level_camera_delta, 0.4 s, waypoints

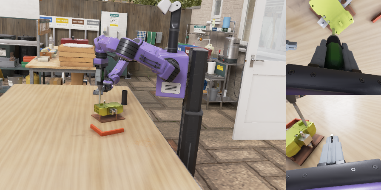R -264 448 1715, -38 29 -88, -92 0 40, 2. L -225 325 1544, 0 100 1, -32 0 -95, 32. Base. Camera 1320, 2 25 97, 100 -7 0

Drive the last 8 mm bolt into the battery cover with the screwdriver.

R499500500500500500501 L500499499499500500494 B500500500
